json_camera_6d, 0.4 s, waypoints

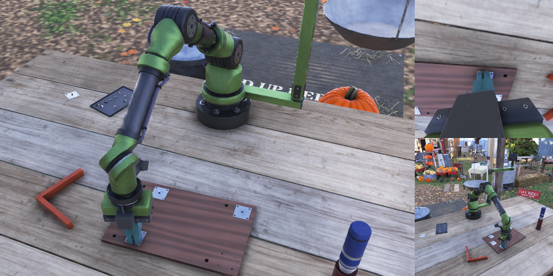R -159 213 874, 1 77 63, -100 -2 4, 4. Camera 1502, -1 -77 -64
{"arm": {"position": [-0.159, 0.213, 0.874], "rotation": [-0.038, 0.633, -0.773, -0.999, -0.016, 0.036], "gripper": 0.004}}

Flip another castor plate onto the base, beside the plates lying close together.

{"arm": {"position": [-0.159, 0.213, 0.875], "rotation": [-0.038, 0.632, -0.774, -0.999, -0.016, 0.036], "gripper": 0.018}}
